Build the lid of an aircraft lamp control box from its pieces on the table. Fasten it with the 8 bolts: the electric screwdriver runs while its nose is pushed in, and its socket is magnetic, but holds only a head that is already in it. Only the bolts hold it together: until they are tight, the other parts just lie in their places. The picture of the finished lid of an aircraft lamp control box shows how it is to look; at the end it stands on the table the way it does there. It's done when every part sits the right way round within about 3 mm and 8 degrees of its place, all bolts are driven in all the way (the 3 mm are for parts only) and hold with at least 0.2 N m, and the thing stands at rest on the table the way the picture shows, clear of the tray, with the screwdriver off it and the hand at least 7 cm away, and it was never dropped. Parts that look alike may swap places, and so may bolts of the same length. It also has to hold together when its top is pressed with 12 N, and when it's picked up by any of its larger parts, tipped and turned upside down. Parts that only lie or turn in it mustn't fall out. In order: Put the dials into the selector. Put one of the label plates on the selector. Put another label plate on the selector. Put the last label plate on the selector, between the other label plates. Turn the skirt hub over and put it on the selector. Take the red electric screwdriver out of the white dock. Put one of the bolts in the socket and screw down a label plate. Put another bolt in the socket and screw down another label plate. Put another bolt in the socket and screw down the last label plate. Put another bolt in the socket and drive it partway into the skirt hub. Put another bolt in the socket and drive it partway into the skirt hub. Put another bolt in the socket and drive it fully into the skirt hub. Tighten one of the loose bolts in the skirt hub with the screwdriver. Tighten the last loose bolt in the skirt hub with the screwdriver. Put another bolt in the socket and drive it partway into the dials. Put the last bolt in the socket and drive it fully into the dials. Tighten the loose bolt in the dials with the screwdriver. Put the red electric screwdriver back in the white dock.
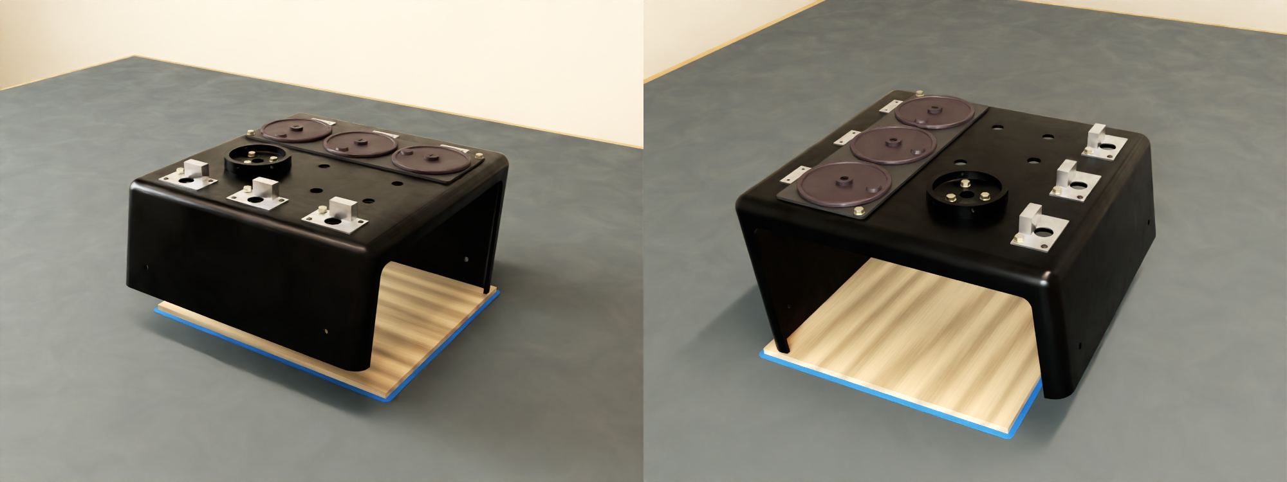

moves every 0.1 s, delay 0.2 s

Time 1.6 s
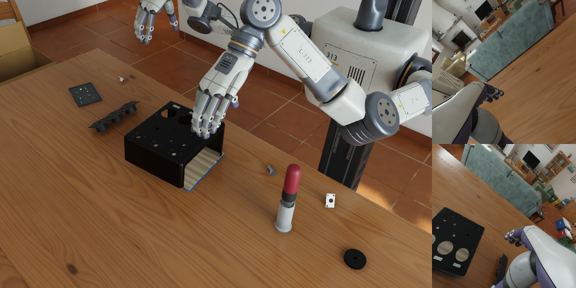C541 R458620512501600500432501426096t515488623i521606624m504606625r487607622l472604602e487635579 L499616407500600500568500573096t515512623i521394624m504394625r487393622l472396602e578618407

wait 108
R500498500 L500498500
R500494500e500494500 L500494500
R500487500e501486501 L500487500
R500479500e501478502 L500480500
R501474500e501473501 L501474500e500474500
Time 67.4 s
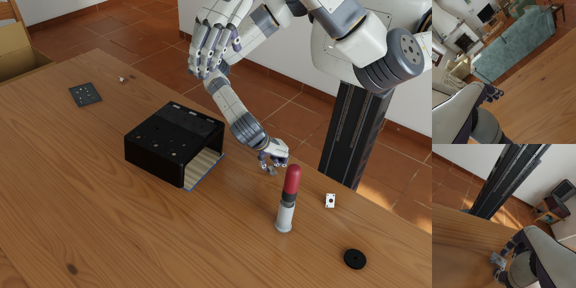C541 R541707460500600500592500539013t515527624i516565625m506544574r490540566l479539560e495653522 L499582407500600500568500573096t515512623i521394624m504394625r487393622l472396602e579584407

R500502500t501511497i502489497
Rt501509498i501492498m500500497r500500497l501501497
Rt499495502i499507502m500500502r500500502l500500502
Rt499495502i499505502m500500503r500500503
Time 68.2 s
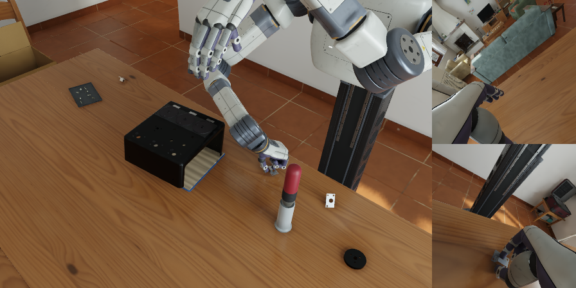C541 R541708460500600500592500539002t515534623i516559624m506544573r490540565l479539558e495653523 L499582407500600500568500573096t515512623i521394624m504394625r487393622l472396602e579584407

Rt500507498m500500497r500500497
Ri501494498m500500497l500501498
Rm500500497r500500497l500500498
Rm500500497l500500498
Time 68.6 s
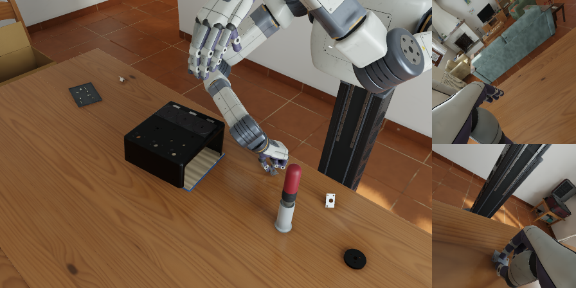C541 R541708460500600500592500539000t515537623i516555624m507544568r490540561l479540555e495653523 L499582407500600500568500573096t515512623i521394624m504394625r487393622l472396602e579584407

Rt501505499i501495499m500500497r500501498l500501498
Rt500503499i500497499r500501498
Rt500504499i500496499m500501498
Rt501507498i501493498r499501499l500501499
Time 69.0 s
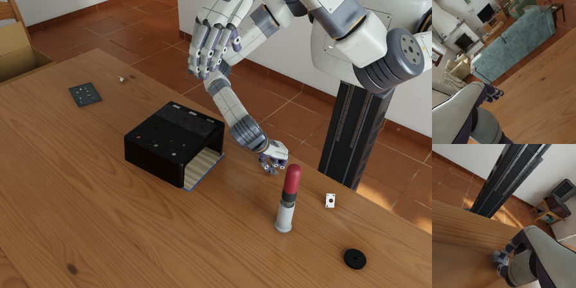C541 R541708460500600500592500539000t515537623i516556624m507544565r490541558l479541552e495653523 L499582407500600500568500573096t515512623i521394624m504394625r487393622l472396602e579584407

R500501499
R500501499500501499500t501508497i501492497r500501499
Rr500502499
Rt501509497
Rt501509498
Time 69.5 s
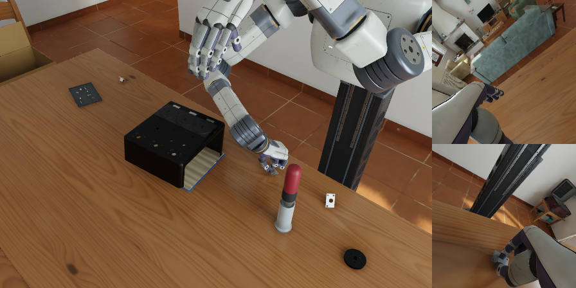C541 R541708459500600500592500538000t516537623i516555624m507545563r490542557l478542551e495653522 L499582407500600500568500573096t515512623i521394624m504394625r487393622l472396602e579584407

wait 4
R500500500
R500497500
R500490500
R500479499
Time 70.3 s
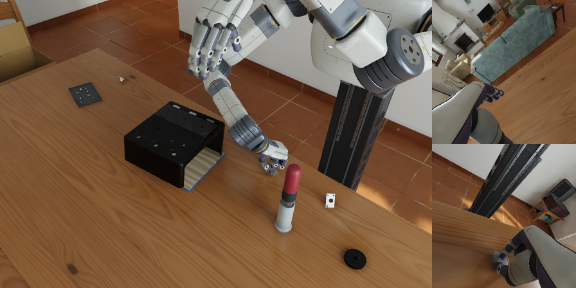C541 R541708459500600500593500538000t516537624i516555624m507545563r490543556l478542551e495653523 L499582407500600500568500573096t515512623i521394624m504394625r487393622l472396602e579584407

R500473500
R500474500
R500481500
R499490500
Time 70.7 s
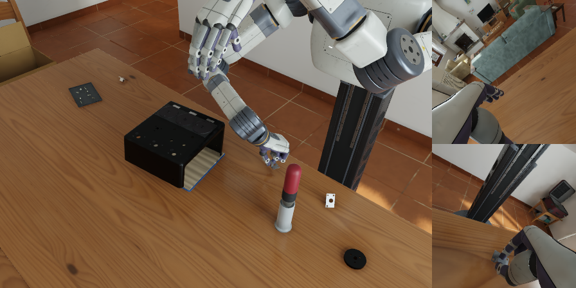C541 R541700459500600500593500538000t516537624i516555624m507545563r490543556l478542551e494651522 L499582407500600500568500573096t515512623i521394624m504394625r487393622l472396602e579584407

hold
hold
hold
hold
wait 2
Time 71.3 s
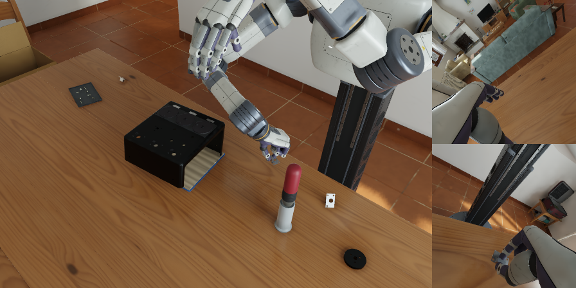C541 R541696459500600500593500538000t516537624i516555624m507545563r490543556l478542551e493650522 L499582407500600500568500573096t515512623i521394624m504394625r487393622l472396602e579584407

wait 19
R498499499500502500500
R495497498500505500500
R489495498500511500500
R483492497500517500500
R478489496500523500500
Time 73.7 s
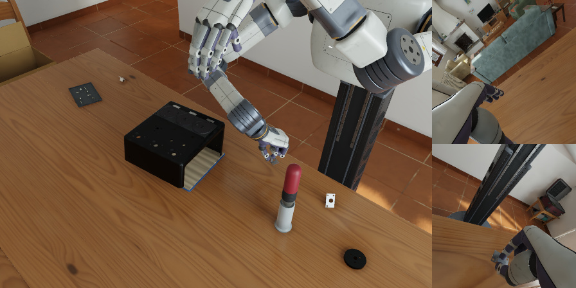C541 R540695459500600500594500533000t516537624i516555624m507545563r490543556l478542551e492650523 L499582407500600500568500573096t515512623i521394624m504394625r487393622l472396602e579584407

R474486495500527500500
R473486495500529500500
R472486495500529500500
R472486496500529500500
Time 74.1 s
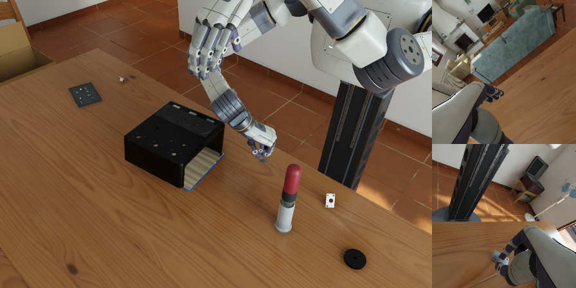C541 R530691457500600500600500500000t516537624i516555624m507545563r490543556l478542551e490647531 L499582407500600500568500573096t515512623i521394624m504394625r487393622l472396602e579584407

R472485495500529501500
R472485495500529501500
R472486495499529500500
R472486495499530500500
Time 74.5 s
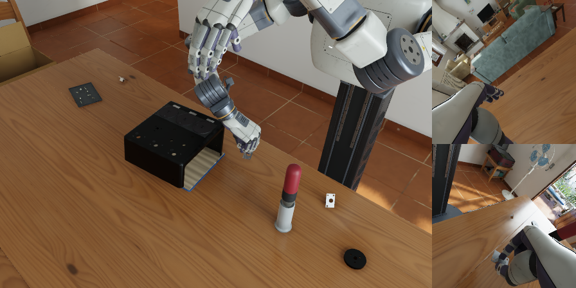C541 R519685455500600500592500460000t516537624i516555624m507545563r490543556l478542551e487644541 L499582407500600500568500573096t515512623i521394624m504394625r487393622l472396602e579584407

R472486495500529500500e496487518
R472486494500529500500
R471486494500529500500
R472486495500530501500
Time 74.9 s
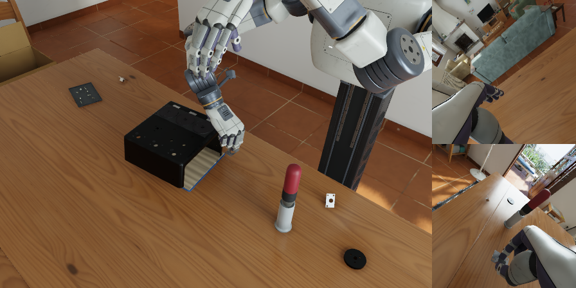C541 R508679453500600500568500426000t516537624i516555624m507545563r490543556l478542551e486639549 L499582407499600500568500573096t515512623i521394624m504394625r487393622l472396602e579584407

R472486495500530501500
R472486495499530500500
R472486495499529500500
R473486495500529500500
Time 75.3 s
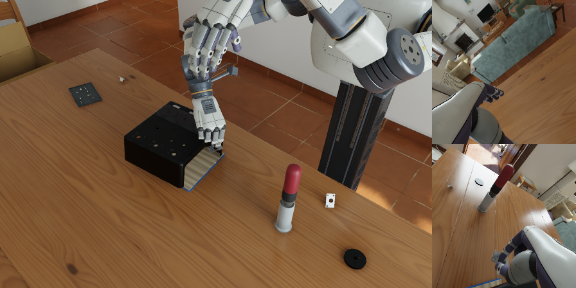C541 R496673451500600500531500405000t516537624i516555624m507545563r490543556l478542551e485635553 L499582407500600500568500573096t515512623i521394624m504394625r487393622l472396602e579584407

R473486495500529501500
R473486494500529501500
R472485494500530500500
R472487495500529500500
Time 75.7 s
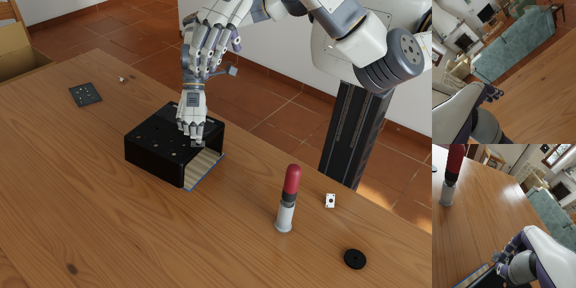C541 R485668449500600500491500400000t516537624i516555624m507545563r490543556l478542551e484634554 L499582407500600500568500573096t515512623i521394624m504394625r487393622l472396602e579584407

R474489496500527501500
R479494496500523501500
R484499497500517500500
R490503498500510500500
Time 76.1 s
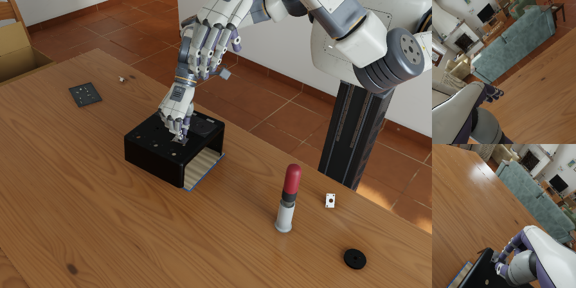C541 R474662447500600500453500412000t516537624i516555624m507545563r490543556l478542551e483634550 L499582407500600500568500573096t515512623i521394624m504394625r487393622l472396602e579584407

R496504499500505500500t501509497
R499504500i501492497
hold
R500501500
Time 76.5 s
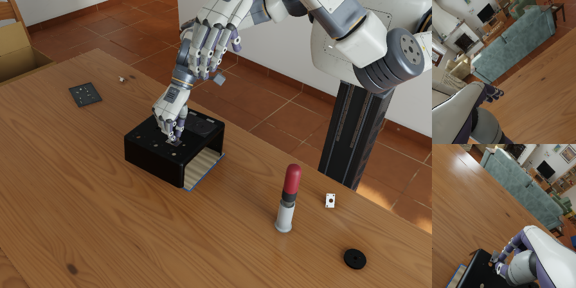C541 R471663446500600500441500419000t516537624i516555624m507545563r490543556l478542551e484635547 L499582407500600500568500573096t515512623i521394624m504394625r487393622l472396602e579584407

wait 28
R500501500500500501500
R500504500
R501508500500500502500
R500512500500500503500
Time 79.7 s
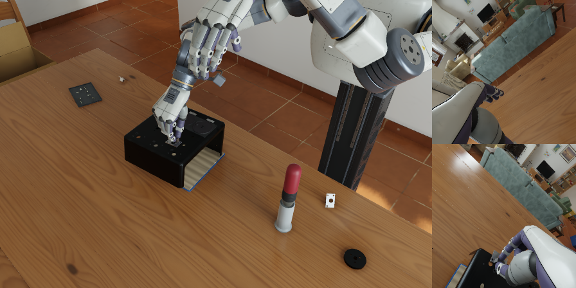C541 R471664446500600500441500419000t516538624i516555624m507545563r490543556l478542551e484635547 L499582407500600500568500573096t515512623i521394624m504394625r487393622l472396602e579584407

R501515500500500503500
R500516500500500503500
R501514500
R500510500
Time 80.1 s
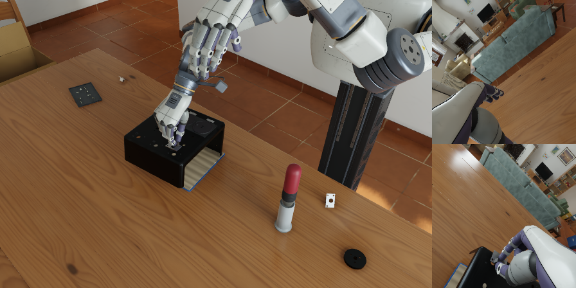C541 R471668446496600500442498419000t516538624i516555624m507545563r490543556l478542551e485637548 L499582407500600500568500573096t515512623i521394624m504394625r487393622l472396602e579584407

R500506500
R500504500
R500503500
hold
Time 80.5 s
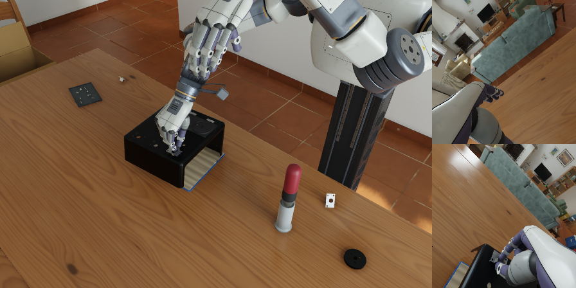C541 R471673446495600500442497419000t516538624i516555624m507545563r490543556l478542551e486639548 L499582407500600500568500573096t515512623i521394624m504394625r487393622l472396602e579584407

R500501500
hold
hold
hold
hold
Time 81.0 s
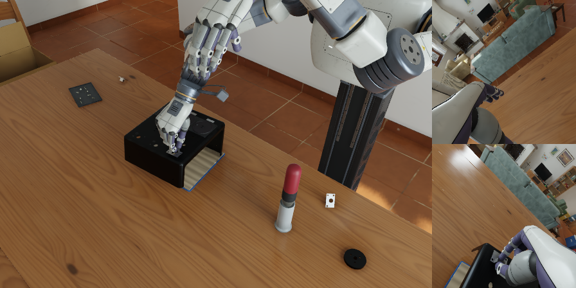C541 R471674446495600500442497419000t516538624i516555624m507545563r490543556l478542551e486639548 L499582407500600500568500573096t515512623i521394624m504394625r487393622l472396602e579584407

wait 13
R500501501501501501500
R500502501
R500502500
R500503500
hold
R500502500
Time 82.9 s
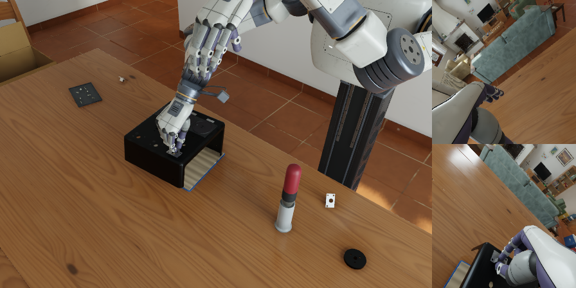C541 R471674446494600501441497419000t516538624i516555624m507545563r490543556l478542551e486639548 L499582407500600500568500573096t515512623i521394624m504394625r487393622l472396602e579584407

hold
R500501500
R501501500
R501501501
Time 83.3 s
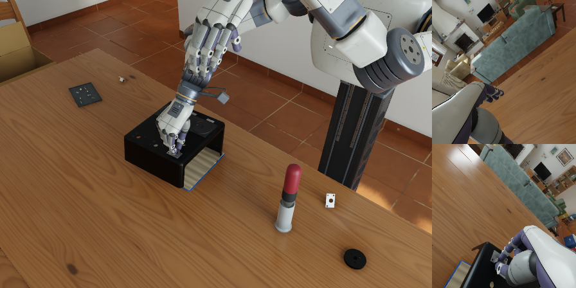C541 R471675446494600501441497419000t516538624i516555624m507545563r490543556l478542551e486640548 L499582407500600500568500573096t515512623i521394624m504394625r487393622l472396602e579584407

R500501501
R498501501
hold
R497501499
R498501498
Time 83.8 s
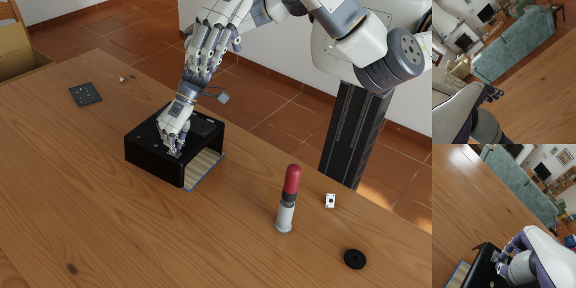C541 R471675447494600501441497419000t516538623i516555624m507545563r490543556l478542551e486640548 L499582407500600500568500573096t515512623i521394624m504394625r487393622l472396602e579584407

R500501498
Ri501493498
R501501499
R501501500
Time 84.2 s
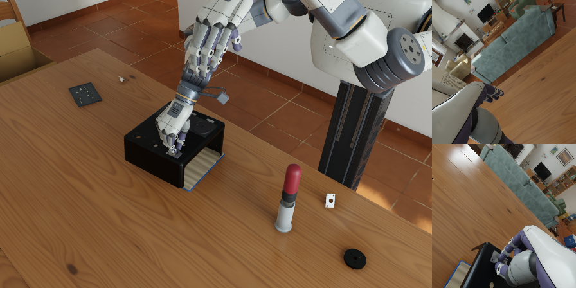C541 R470675446494600501441497419000t516537624i516555624m507545563r490543556l478542551e486640548 L499582407499600500568501573096t515512623i521394624m504394625r487393622l472396602e579584407

R501501501
R500501501
R499501500i502491497
R499501500e498497501
hold
Ri501492497
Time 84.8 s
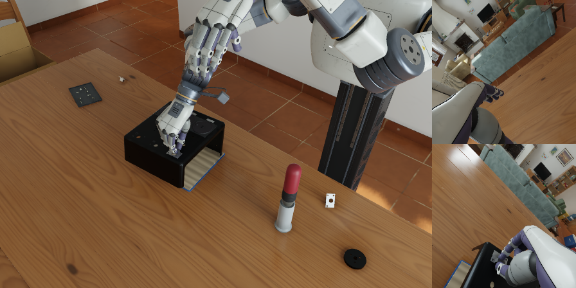C541 R471675446494600501441497419000t515537623i516555625m507545563r490543556l478542551e486640548 L499582407500600500568500573096t515512623i521394624m504394625r487393622l472396602e579584407

hold
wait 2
Rt501508498i500493498
R500500500t501507498i500494498
Rt501504499i501496499
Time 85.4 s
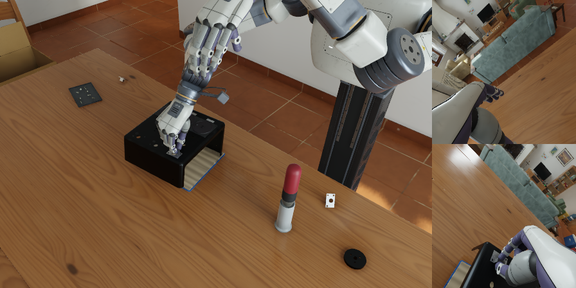C541 R471675446494600501441497419000t516537624i517555625m507545563r490543556l478542551e486639548 L499582407500600500568500573096t515512623i521394624m504394625r487393622l472396602e579584407

R499499500t500501500i501499500
Rt500499500i500501500
R500499500t500497500i500503500
Rt500495499i499505499
hold
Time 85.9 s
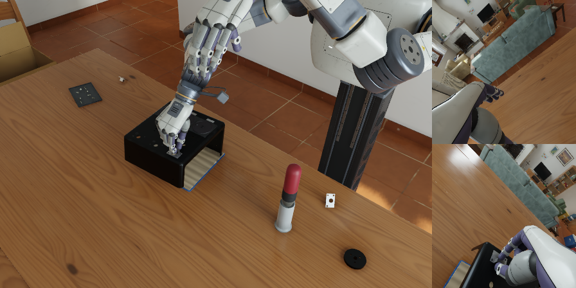C541 R470675446494600501441497419000t516536624i517556625m507545563r490543556l478542551e485639548 L499582407500600500568500573096t515512623i521394624m504394625r487393622l472396602e579584407

Rt500497500i499504500m500499503r500498502l500499502
Rt499498501i499503501m500498504r500497504l501498503
R500499500i499503501m500499507r500498507l501498506
R500496500t500499501m500500504l500500504
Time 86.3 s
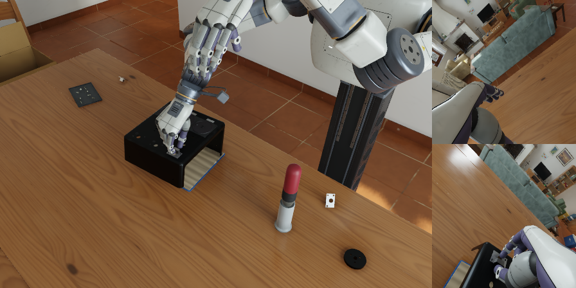C541 R471675447494600501441497419006t515531623i516561625m507544565r490542557l478541552e485639548 L499582407500600500568500573096t515512623i521394624m504394625r487393622l472396602e579584407

R500493500t500499500m500500503r500500504l500500503
R500489500m499500502r500500502l500500502
R500486500t500491500i500509500r500500502
R500485500t500485500i500515500m500500502r500500502
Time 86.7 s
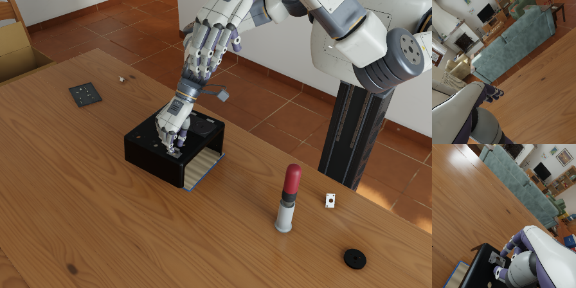C541 R471673446494600501441497419009t515530624i515564625m507543570r490540564l478540557e485638548 L499582407500600500568500573096t515512623i521394624m504394625r487393622l472396602e579584407

R500487500t500486500m500500502l500500501
Rm500500502l500499501
Rm500501502
R500500500
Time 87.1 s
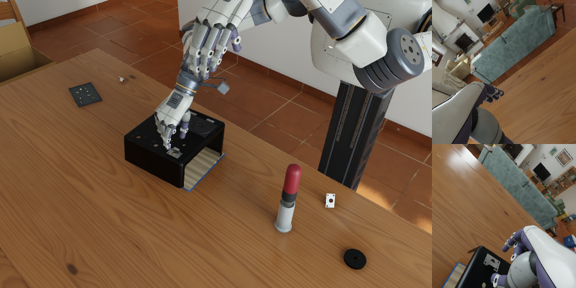C541 R471667446494600501441497419029t515516624i515578625m506543572r490540566l478540559e484636547 L499582407500600500568500573096t515512623i521394624m504394625r487393622l472396602e579584407

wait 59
R501501500t500493500i500507500
R506502500499499499500
R515503499498497498500i500506500
R526506498496495497500
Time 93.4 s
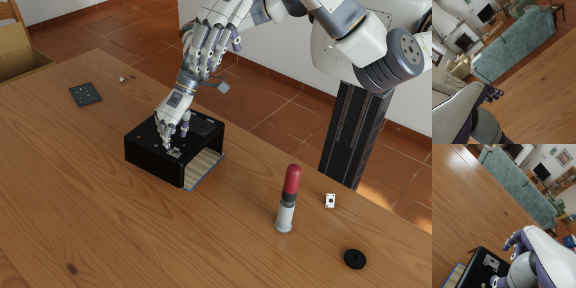C541 R471667446494600501441497419034t515513624i515580625m506544574r490540566l478539559e484636547 L499582407500600500568500573096t515512623i521394624m504394625r487393622l472396602e579584407

R537508496495493497500
R545511496494491496500
R551511495493490495500
R553511495492489494500
